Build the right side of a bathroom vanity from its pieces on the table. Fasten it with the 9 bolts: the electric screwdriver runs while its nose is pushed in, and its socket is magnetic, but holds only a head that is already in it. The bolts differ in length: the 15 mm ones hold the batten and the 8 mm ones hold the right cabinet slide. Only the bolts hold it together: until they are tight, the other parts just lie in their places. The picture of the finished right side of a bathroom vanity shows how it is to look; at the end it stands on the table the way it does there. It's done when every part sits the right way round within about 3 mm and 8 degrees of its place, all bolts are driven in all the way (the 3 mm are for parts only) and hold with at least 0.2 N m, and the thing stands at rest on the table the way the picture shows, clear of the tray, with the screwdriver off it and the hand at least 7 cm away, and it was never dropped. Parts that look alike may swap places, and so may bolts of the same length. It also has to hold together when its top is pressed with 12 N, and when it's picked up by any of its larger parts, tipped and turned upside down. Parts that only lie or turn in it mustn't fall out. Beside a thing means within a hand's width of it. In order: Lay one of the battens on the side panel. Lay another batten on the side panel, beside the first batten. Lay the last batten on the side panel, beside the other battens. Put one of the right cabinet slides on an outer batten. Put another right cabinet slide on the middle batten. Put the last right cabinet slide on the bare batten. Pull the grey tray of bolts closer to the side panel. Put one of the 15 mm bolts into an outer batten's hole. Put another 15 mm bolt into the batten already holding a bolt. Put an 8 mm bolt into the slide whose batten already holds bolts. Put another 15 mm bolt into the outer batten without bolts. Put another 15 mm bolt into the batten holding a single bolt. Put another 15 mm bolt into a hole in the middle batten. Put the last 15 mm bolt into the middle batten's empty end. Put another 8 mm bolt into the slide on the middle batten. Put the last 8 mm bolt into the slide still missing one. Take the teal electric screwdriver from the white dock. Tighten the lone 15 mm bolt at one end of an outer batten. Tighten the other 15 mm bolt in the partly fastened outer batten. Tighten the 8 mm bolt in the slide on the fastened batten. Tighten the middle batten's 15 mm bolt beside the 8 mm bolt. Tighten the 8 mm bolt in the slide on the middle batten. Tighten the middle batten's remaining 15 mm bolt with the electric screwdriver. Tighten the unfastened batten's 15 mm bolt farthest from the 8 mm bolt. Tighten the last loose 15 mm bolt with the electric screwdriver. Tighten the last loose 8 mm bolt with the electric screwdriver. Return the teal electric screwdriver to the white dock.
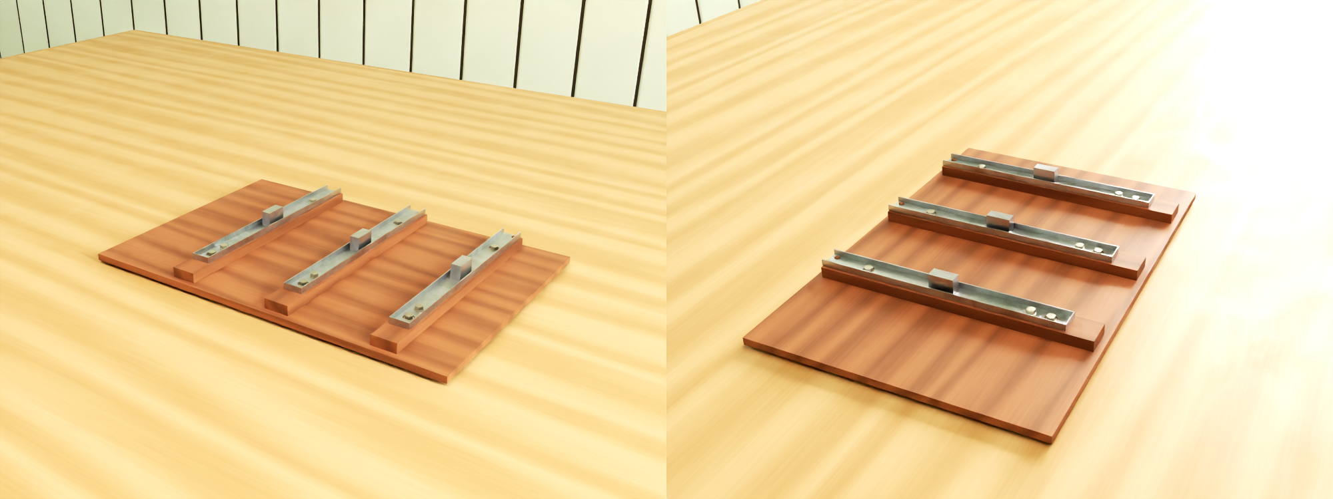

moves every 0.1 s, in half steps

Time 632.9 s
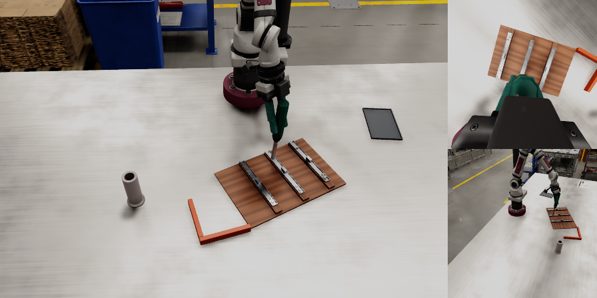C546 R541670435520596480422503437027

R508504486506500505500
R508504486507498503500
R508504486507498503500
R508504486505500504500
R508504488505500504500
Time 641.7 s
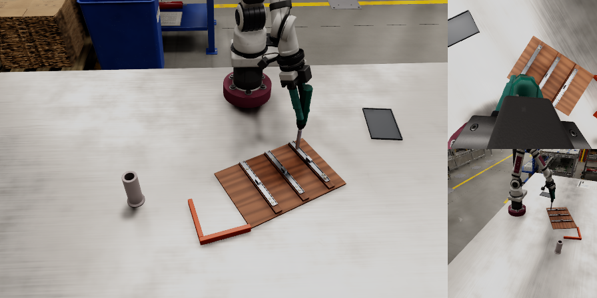C546 R559670449531593479442501419028

R503506499
R502506501
R502506501
R503506499
hold
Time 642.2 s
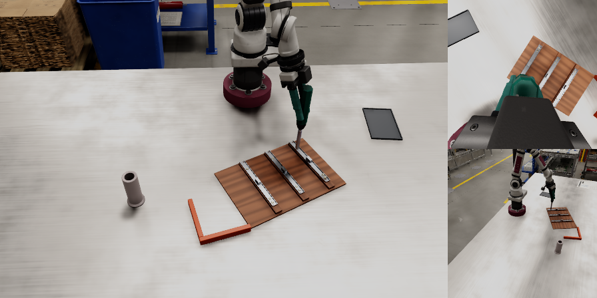C546 R559670449530593479442501419028

R503506499
hold
R503506499
hold
R503506499
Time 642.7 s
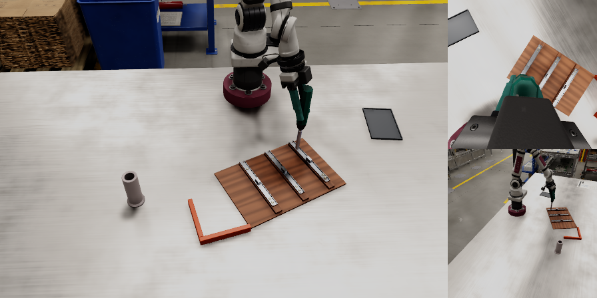C546 R559670448530593479442501419028

hold
hold
R503506499
hold
R503506499
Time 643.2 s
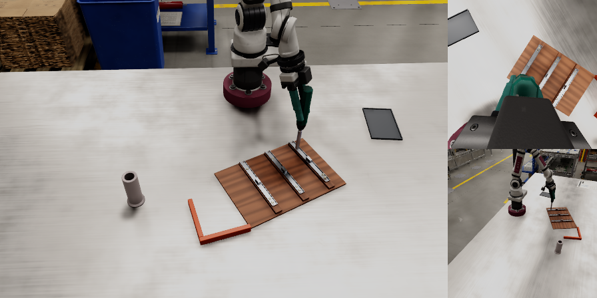C546 R559671448530593479442501419028

hold
R503508499
hold
hold
hold
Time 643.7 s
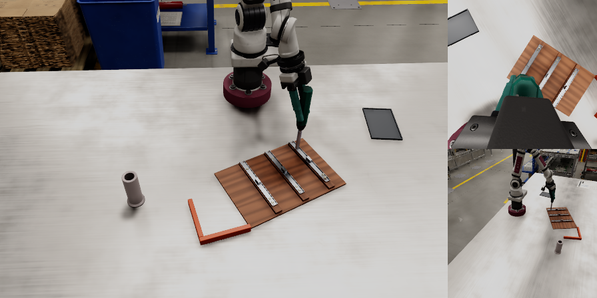C546 R559671448530593480442501419028

hold
hold
hold
hold
R503506499
